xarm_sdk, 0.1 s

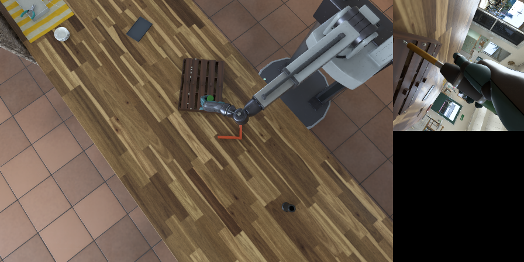R 704 -224 173, -32 -91 -26, 95 -30 -11, 0, tips 64 97 78, 21 44 88, 5 34 82, -11 34 77, -28 41 74. Base. Camera 1005 122 1434, -11 -17 -98, -79 61 -2
arm.set_servo_cartesian([703.9, -223.6, 172.8, -157.3, 73.3, 94.4])
arm.set_gripper_position(0)
arm.move_thumb(64.2, 96.8, 78.2)
arm.move_index(21.3, 43.7, 87.5)
arm.move_middle(4.9, 34.5, 81.7)
arm.move_ring(-11.2, 34.0, 77.3)
arm.move_little(-27.5, 41.3, 73.5)
base.move(0.0, 0.0, 0.0)

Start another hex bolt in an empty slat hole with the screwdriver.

arm.set_servo_cartesian([703.9, -223.5, 173.3, -157.6, 73.1, 94.1])
arm.move_thumb(64.9, 95.5, 79.4)
arm.move_index(21.3, 41.4, 81.7)
arm.move_middle(5.0, 33.7, 73.9)
arm.move_ring(-11.4, 33.7, 71.9)
arm.move_little(-27.4, 40.5, 71.6)
